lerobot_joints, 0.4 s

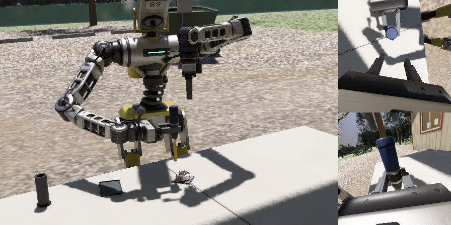R joints 40 39 -57 83 -32 54 -99, 454 -32 963, 1 100 -1, 100 -1 0, 33. L joints 110 15 -99 85 -71 89 -42, 453 24 1083, 0 0 -100, -94 34 0, 54. Torso joints 442. Base. Camera 1839 -477 1435, -92 28 -27, 30 95 -3
{"right_j1.pos": 39.5, "right_j2.pos": 38.5, "right_j3.pos": -57.3, "right_j4.pos": 83.4, "right_j5.pos": -31.6, "right_j6.pos": 54.1, "right_j7.pos": -98.8, "right_grip.pos": 30, "left_j1.pos": 109.8, "left_j2.pos": 15.4, "left_j3.pos": -98.7, "left_j4.pos": 84.8, "left_j5.pos": -70.7, "left_j6.pos": 88.5, "left_j7.pos": -42.3, "left_grip.pos": 49, "t1.pos": 442.1, "forward.pos": 0.0, "left.pos": 0.0, "turn_left.pos": 0.0}

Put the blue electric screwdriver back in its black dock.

{"right_j1.pos": 33.9, "right_j2.pos": 49.2, "right_j3.pos": -50.4, "right_j4.pos": 89.2, "right_j5.pos": -27.0, "right_j6.pos": 53.1, "right_j7.pos": -99.8, "right_grip.pos": 21, "left_j1.pos": 110.5, "left_j2.pos": 19.4, "left_j3.pos": -98.5, "left_j4.pos": 87.3, "left_j5.pos": -70.6, "left_j6.pos": 89.6, "left_j7.pos": -43.6, "left_grip.pos": 49, "t1.pos": 442.2, "forward.pos": 0.0, "left.pos": 0.0, "turn_left.pos": 0.0}
